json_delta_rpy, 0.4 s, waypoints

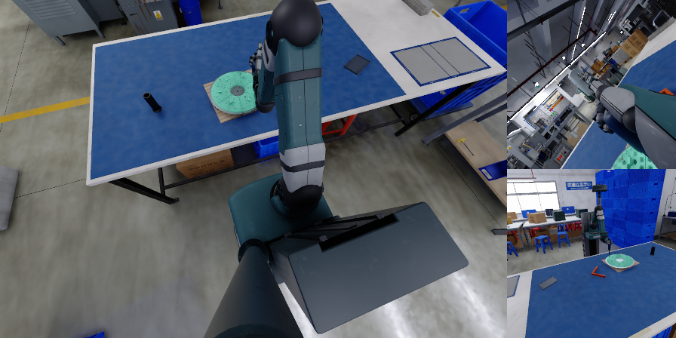R 671 -43 232, 87 50 6, 50 -87 2, 0, tips 65 95 80, 22 43 76, 4 43 77. Base. Camera -7 155 733, 34 -12 -93, -33 -95 0

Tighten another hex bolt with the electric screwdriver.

{"arm": {"position": {"x": 0.5, "y": -0.1, "z": 2.0}, "rotation": {"roll": -0.1, "pitch": 0.2, "yaw": 0.0}, "thumb": {"thumb_x": -1.8, "thumb_y": 0.6, "thumb_z": 0.0}, "index": {"index_x": -0.1, "index_y": 0.5, "index_z": -5.2}, "middle": {"middle_x": 0.2, "middle_y": 0.6, "middle_z": -6.5}}}
